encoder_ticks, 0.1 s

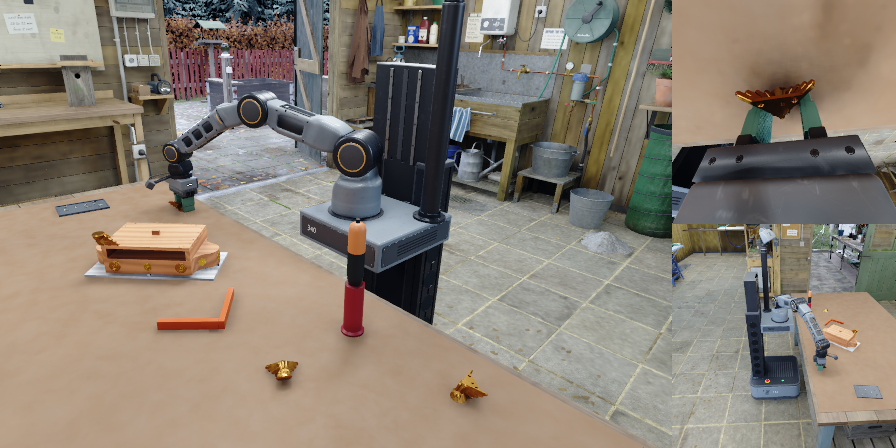R joints 65 67 56 -1 57 -65, 315 -543 13, -2 0 -100, 3 -100 0, 35. Torso joints 458. Base. Camera 922 815 549, -64 -66 -39, -73 69 3
2783,2806,2690,2038,2701,1303,35,458,0,0,2048

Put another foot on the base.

2783,2807,2688,2038,2703,1304,32,458,0,0,2048
